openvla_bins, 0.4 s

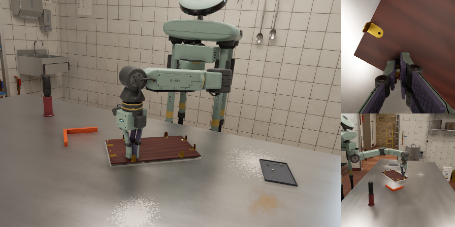R -129 128 823, -7 95 29, 62 -19 76, 6. Base. Camera 403, 8 -95 -29

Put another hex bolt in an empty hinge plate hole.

128 130 129 128 128 128 0 128 128 128
